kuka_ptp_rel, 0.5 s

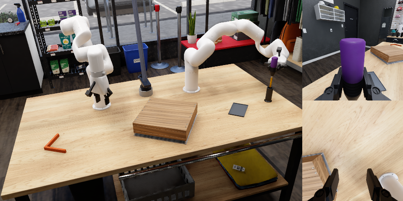R joints 21 -30 -19 145 -10 65 54, 383 -330 221, 0 0 -100, -71 -71 0, 56. L joints -85 49 12 78 60 114 -130, 387 742 233, 65 -76 0, -76 -65 0, 36. Camera 1753 -376 946, -85 20 -49, 26 96 -6

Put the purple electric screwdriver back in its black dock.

L: PTP_REL {A1 0.84, A2 5.29, A3 -0.71, A4 -0.88, A5 -2.06, A6 -2.06, A7 -4.28}
L: GRIP(0.0)
